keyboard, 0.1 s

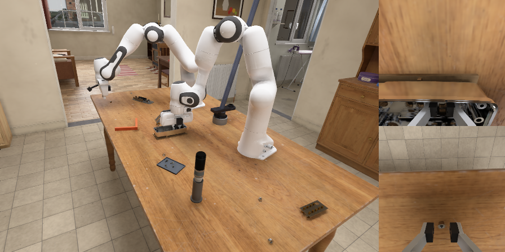R -614 575 1552, 0 100 0, -48 0 88, 23. L -40 598 1146, -1 100 0, 89 1 45, 12. Camera 630, 3 45 89, 100 -6 0

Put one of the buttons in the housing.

L> x12
